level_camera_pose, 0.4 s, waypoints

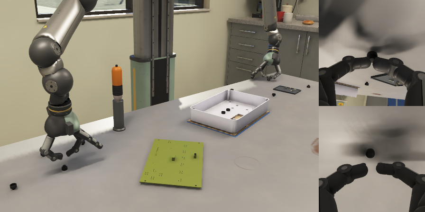R -270 472 830, -4 100 8, 76 -2 65, 11, tips 0 -15 129, 23 103 129, 0 13 130, -23 103 129. L 611 498 1760, -19 86 -47, 98 11 -19, 2, tips 0 10 129, 23 -86 141, 0 -9 130, -23 -93 137. Base. Camera 514, 0 35 94, 100 -1 0
R433618457496600508576498565011t500500500i500500500m500500500r500500500 L653625690481586453598511481002t500500500i500500500m500500500r500500500 B500500500

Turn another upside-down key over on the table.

Ri500501500 L652625691478578442597513480000t500498499m500503498
